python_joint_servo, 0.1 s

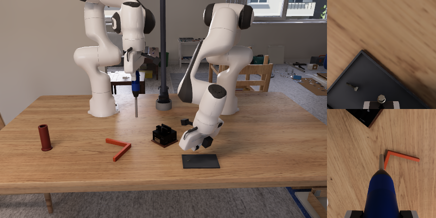R joints 11 -18 18 137 7 59 -55, 447 -133 330, 0 0 -100, 98 -17 0, 34. L joints 18 33 4 115 21 42 45, 575 114 57, -22 -20 -95, -63 78 -2, 2. Camera 1541 -49 631, -92 3 -38, 3 100 0
right.servo_j([0.190, -0.312, 0.322, 2.398, 0.115, 1.037, -0.956])
right.gripper.move(0.034)
left.servo_j([0.317, 0.576, 0.076, 2.009, 0.358, 0.730, 0.780])
left.gripper.move(0.002)

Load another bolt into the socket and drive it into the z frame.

right.servo_j([0.229, -0.265, 0.388, 2.327, 0.124, 1.052, -0.851])
right.gripper.move(0.000)
left.servo_j([0.184, 0.543, 0.178, 2.061, 0.602, 0.851, 0.737])
left.gripper.move(0.005)
